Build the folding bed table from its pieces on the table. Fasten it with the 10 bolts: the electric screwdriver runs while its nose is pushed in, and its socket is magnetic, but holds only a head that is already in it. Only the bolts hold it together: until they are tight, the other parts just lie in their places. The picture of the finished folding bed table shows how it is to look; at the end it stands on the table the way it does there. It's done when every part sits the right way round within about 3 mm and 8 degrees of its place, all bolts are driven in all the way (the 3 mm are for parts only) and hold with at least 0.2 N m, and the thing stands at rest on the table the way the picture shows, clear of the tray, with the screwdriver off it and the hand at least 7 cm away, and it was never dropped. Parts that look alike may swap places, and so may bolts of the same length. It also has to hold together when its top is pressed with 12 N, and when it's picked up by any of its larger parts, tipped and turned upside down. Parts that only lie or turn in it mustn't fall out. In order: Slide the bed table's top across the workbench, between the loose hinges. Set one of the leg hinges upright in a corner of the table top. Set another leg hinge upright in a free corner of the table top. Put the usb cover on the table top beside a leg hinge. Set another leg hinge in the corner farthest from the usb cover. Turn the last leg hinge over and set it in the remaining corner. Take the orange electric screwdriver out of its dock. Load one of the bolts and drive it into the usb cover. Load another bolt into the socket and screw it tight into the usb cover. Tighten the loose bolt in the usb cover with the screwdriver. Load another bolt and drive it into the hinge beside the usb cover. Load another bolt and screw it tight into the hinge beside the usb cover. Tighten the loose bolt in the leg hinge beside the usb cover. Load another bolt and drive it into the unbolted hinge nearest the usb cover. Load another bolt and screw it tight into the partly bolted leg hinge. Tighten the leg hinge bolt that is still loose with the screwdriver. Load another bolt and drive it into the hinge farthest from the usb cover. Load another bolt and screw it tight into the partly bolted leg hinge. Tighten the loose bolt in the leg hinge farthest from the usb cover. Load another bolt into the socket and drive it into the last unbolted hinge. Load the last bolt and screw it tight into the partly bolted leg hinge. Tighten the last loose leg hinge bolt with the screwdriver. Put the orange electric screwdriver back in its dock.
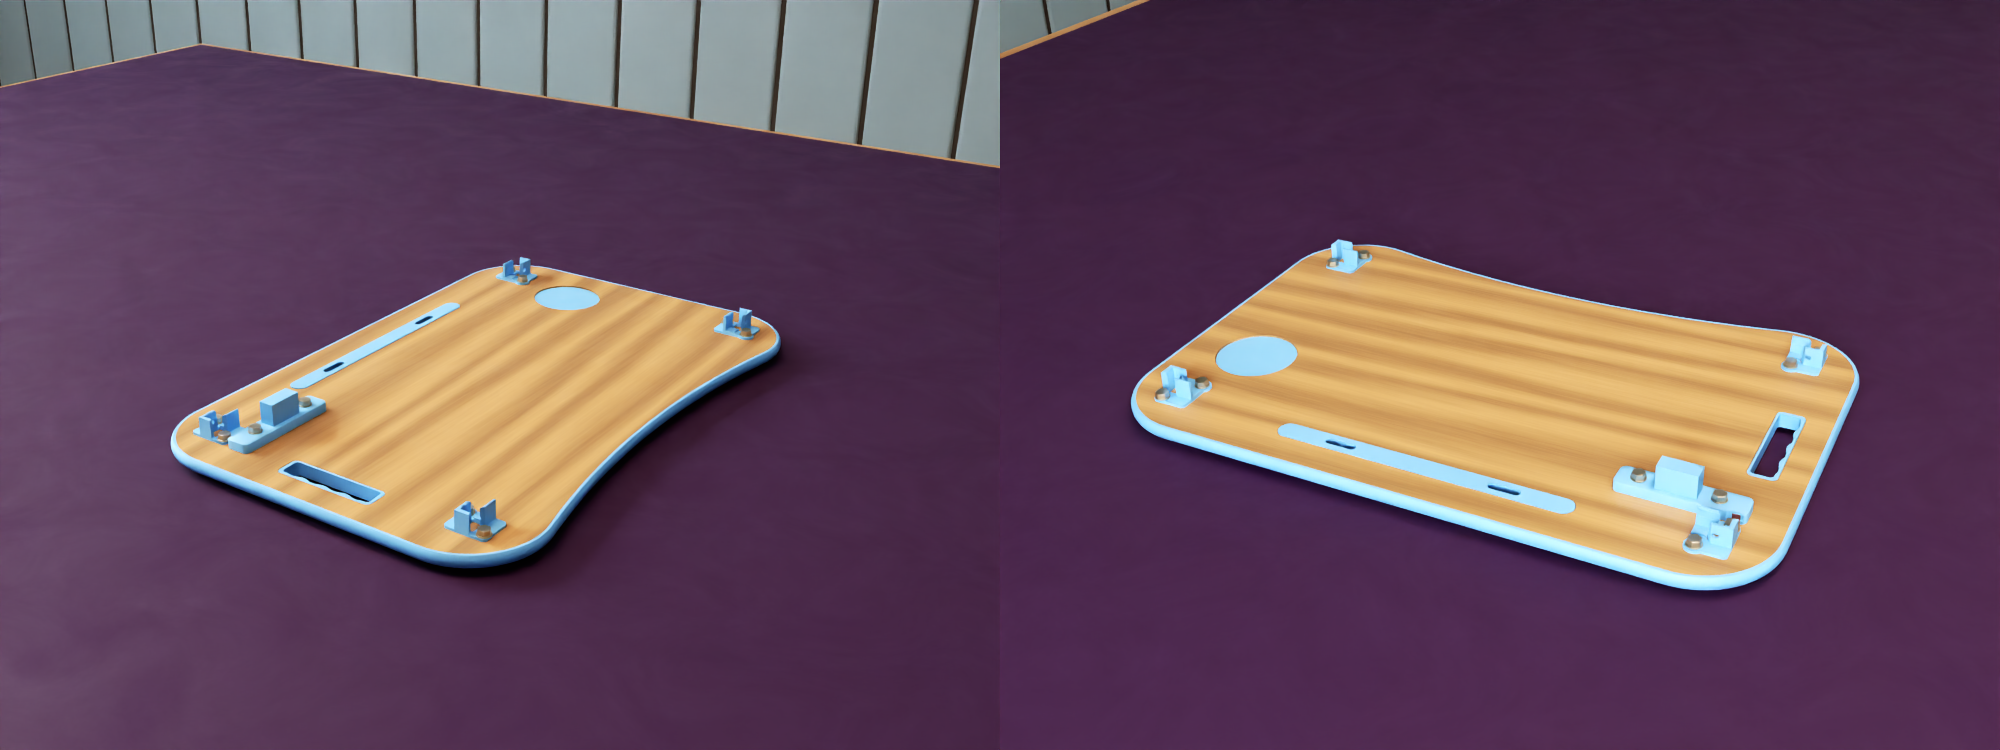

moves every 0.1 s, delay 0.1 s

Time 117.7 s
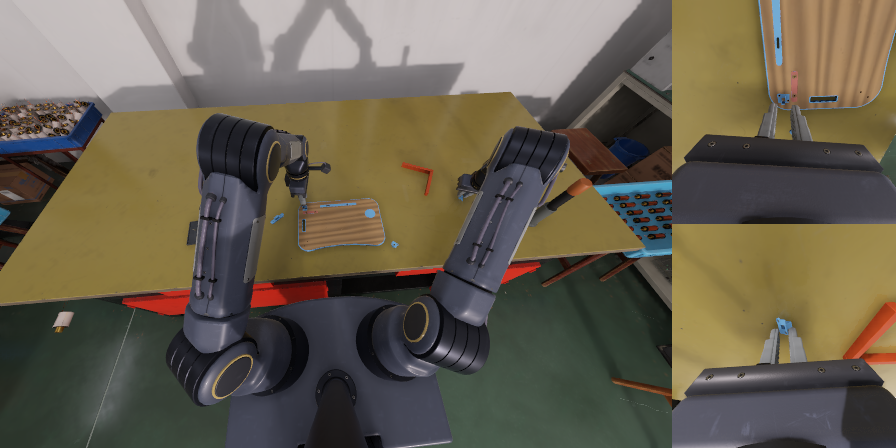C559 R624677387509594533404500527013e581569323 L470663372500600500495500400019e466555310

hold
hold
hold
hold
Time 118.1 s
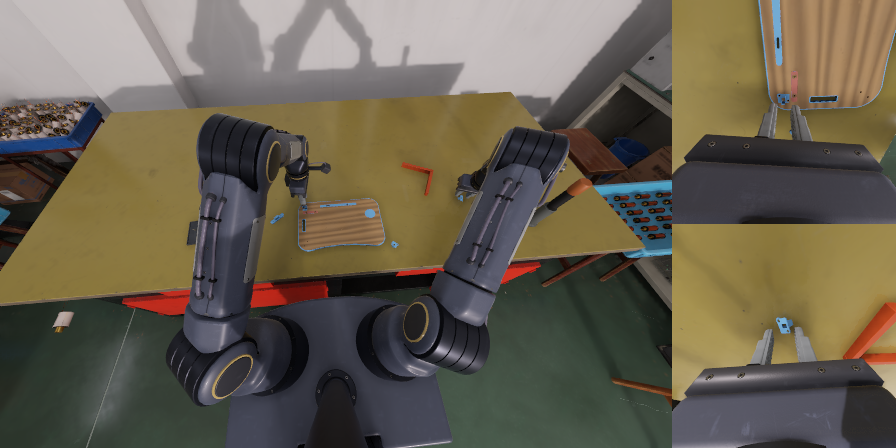C559 R624677387509594533404500527038e581569323 L470663372500600500495500400019e466555310

hold
R500498499
R499496499
R499492498500500499508
R498488497
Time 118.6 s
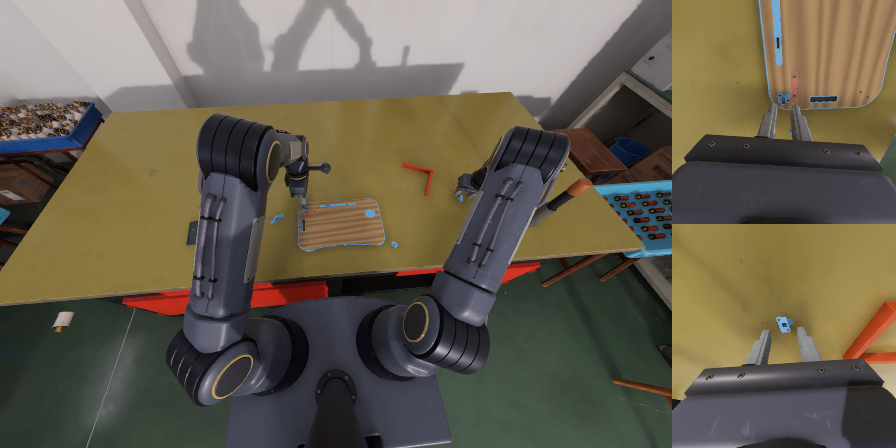C559 R624675387509594533404500527038e580568323 L470663372500600500495500400019e465555310

R498483497500499500518
R499478497500497501500
R499476497498493501509
R499479497496487500500
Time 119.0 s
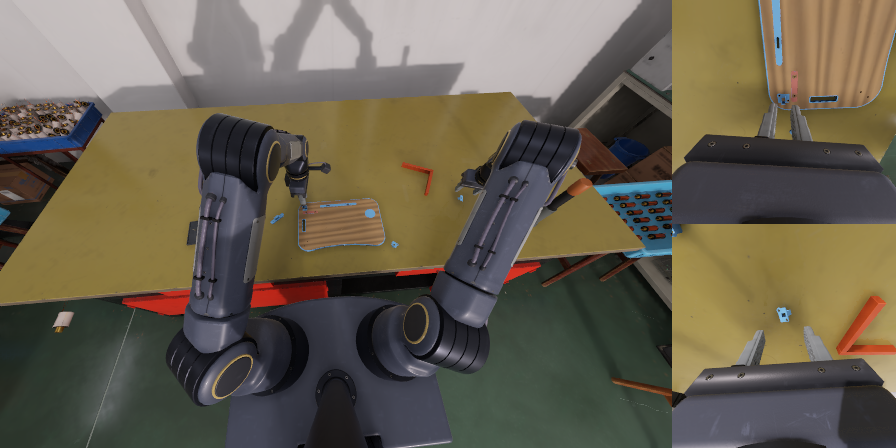C559 R624667386507595532402500522065e580563320 L470663372500600500495500400019e466555310

R499486497494480500510
R500495496492474500500
R500501496491470500510
R500502496491468499500
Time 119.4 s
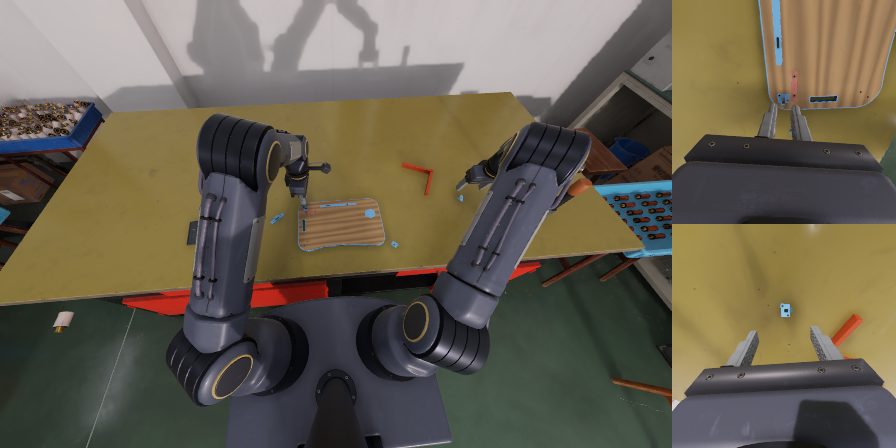C559 R624664385497598522401501484085e583566320 L470663372500600500495500400019e466556310

R500503495491467497500
R502503495492467496500
R502503496492468496500
R503502496494472495500
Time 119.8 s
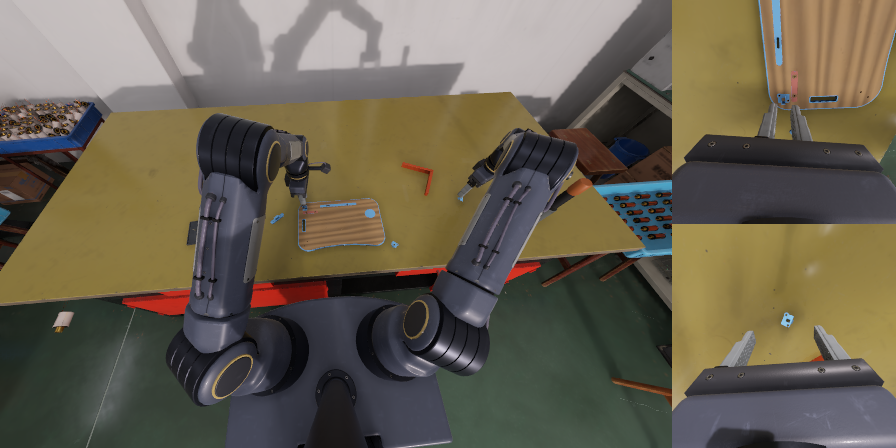C559 R625666384495600506421500439085e586573323 L470663372500600500495500400019e465555310

R502501497495477495500
R501500498497484496500
R500500499498490498500
R500499498499495499500
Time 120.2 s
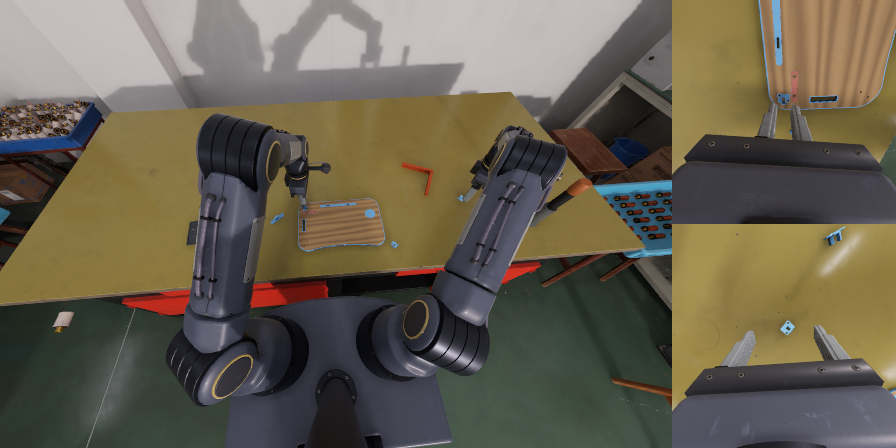C559 R626667383500600500440500420085e585575324 L470663372500600500495500400019e466555310

hold
hold
hold
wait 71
R498499499500500499460
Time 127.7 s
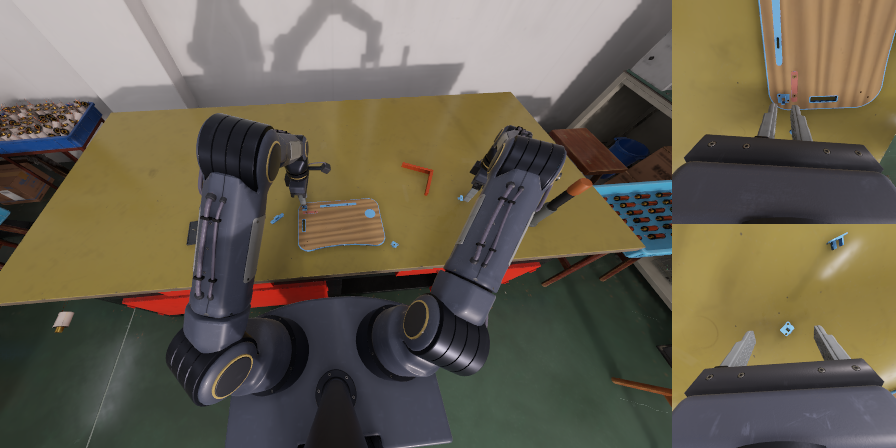C559 R626667383500600500441500419085e585575324 L470663372500600500495500400019e465555310

R496501500496499494460
R493503501492497489460
R490509502489495484500
R491513502488494481470
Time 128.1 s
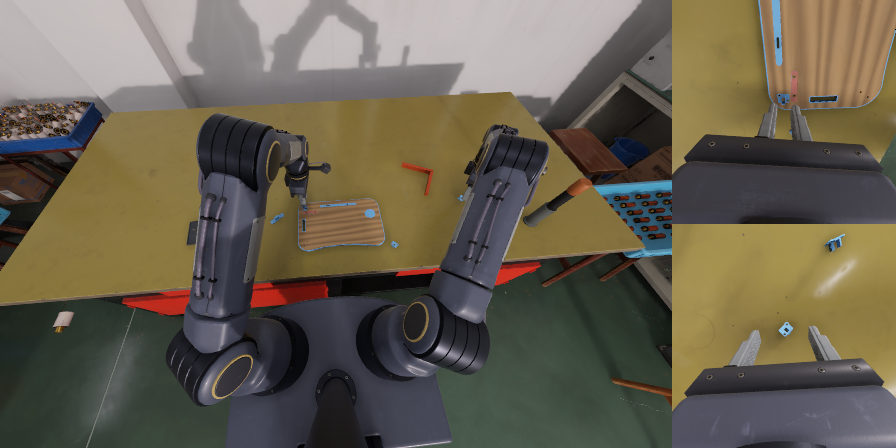C559 R624669383515598490444500417055e577577329 L470663372500600500495500400019e465555310

R495519501491495485500
R500520499496498493500
R502514497
R501507497500500499483
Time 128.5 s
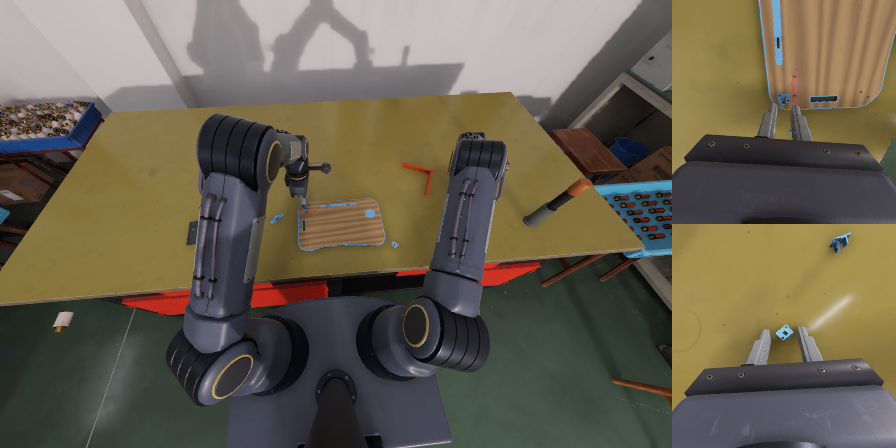C559 R623677384529594482448500415039e571584334 L470663372500600500495500400019e466555310

hold
hold
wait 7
R500498499
R500494498
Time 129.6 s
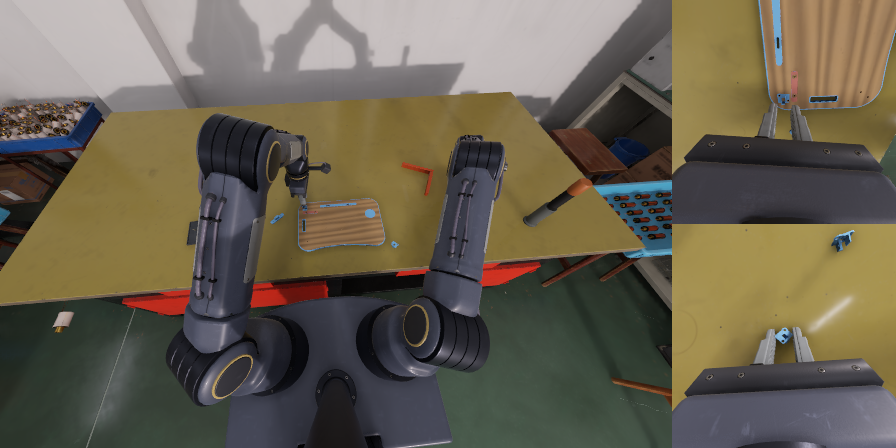C559 R623678383529594482448500415024e571584335 L470663372500600500495500400019e466555310

R499489498501500501500
R498485499503501504500
R498486499505503509500
R498492498511506517500
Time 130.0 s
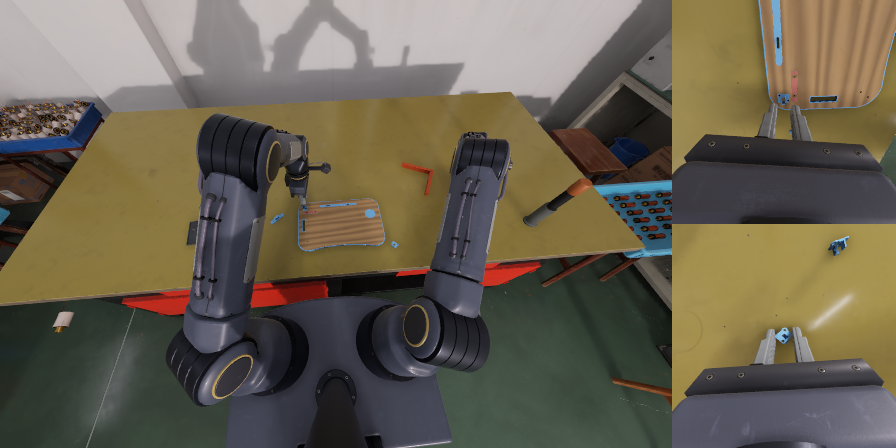C559 R623673383525596485447501415024e574579332 L470663372500600500495500400019e466555310

R498498498516507523500
R497500499518508525500
R497500500520509526500
R498499501522509527500
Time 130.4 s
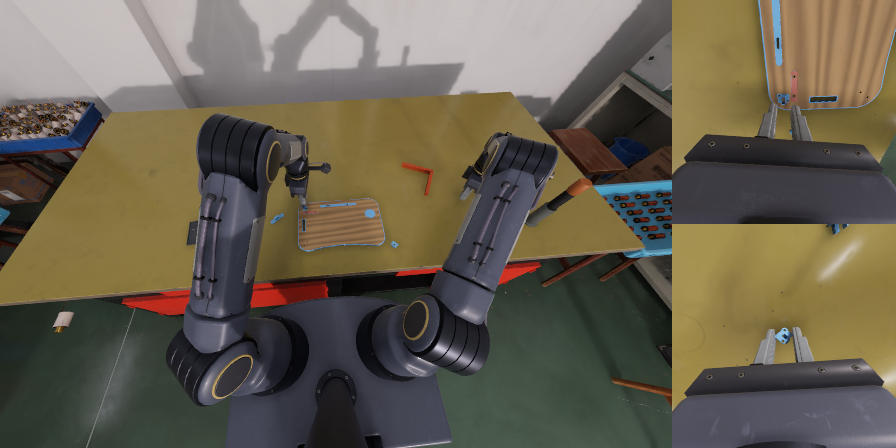C559 R622673383491599507438500422024e590575321 L470663372500600500495500400019e466555310

R499497501523508526500
R499496501524509524500
R499495501524509524500
R500496500523508522500
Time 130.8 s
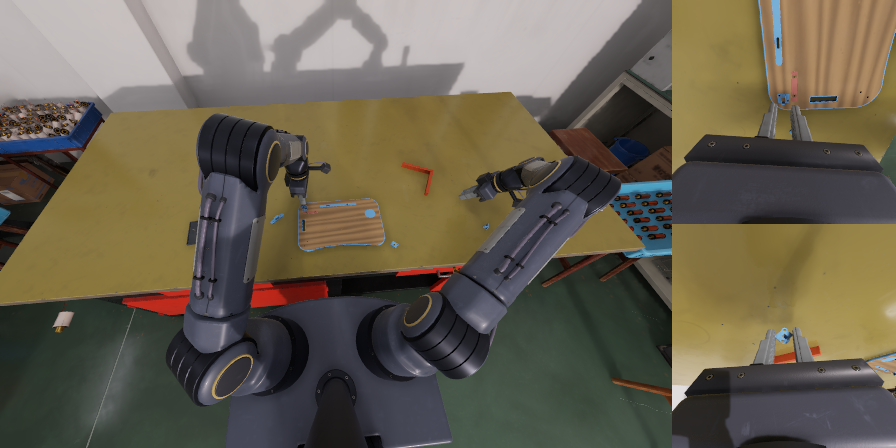C559 R622672384460581543428500431024e608579307 L470663372500600500495500400019e465555310

R501499500520507518500
R501504499514505512500
R500509499508503506500
R499510499
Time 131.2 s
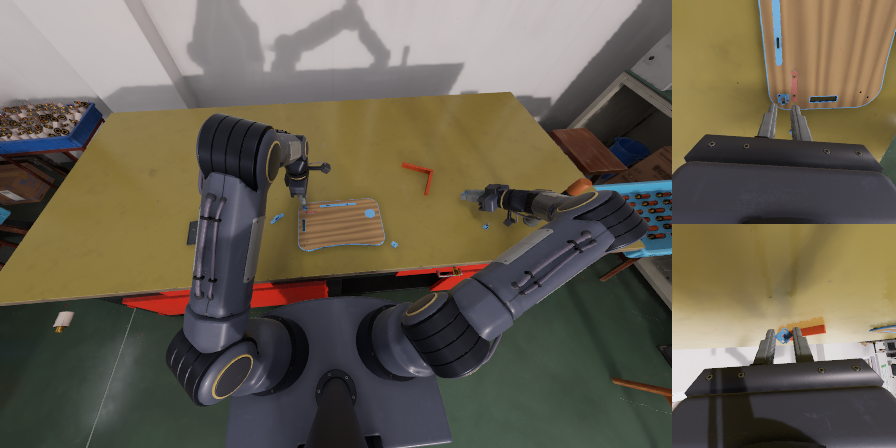C559 R622673385449557564422500437024e616588300 L470663372500600500495500400019e465556311

R499508499
R499505498
R500502498
hold
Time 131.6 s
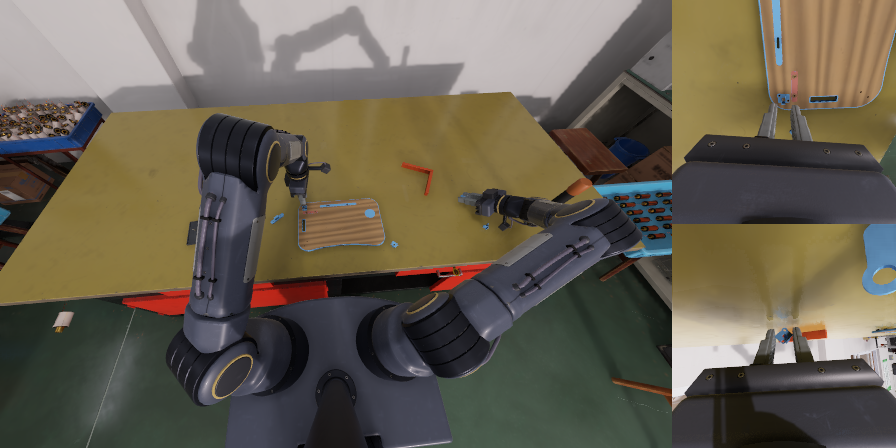C559 R622676384448556565422500438024e617590300 L470663372500600500495500400019e465556311

hold
R499499499
hold
hold
R499499499500500500515
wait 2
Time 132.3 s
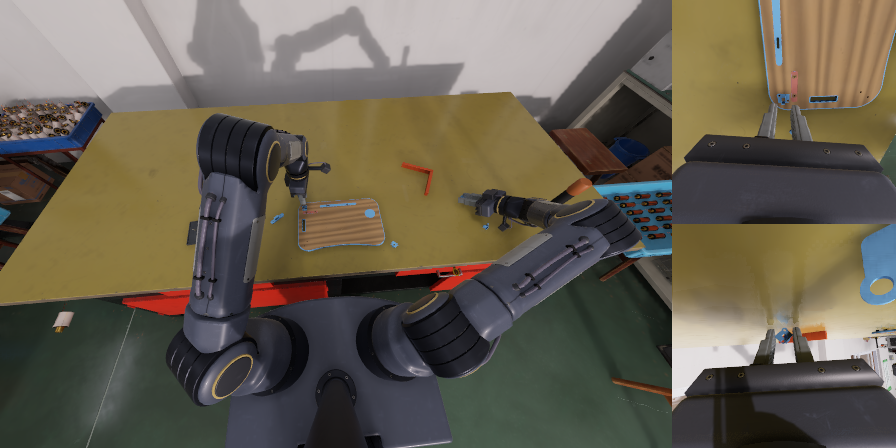C559 R622677384448556565422500438031e617591300 L470663372500600500495500400019e465556311

hold
R499498499
R500496498
R502493496501500500511
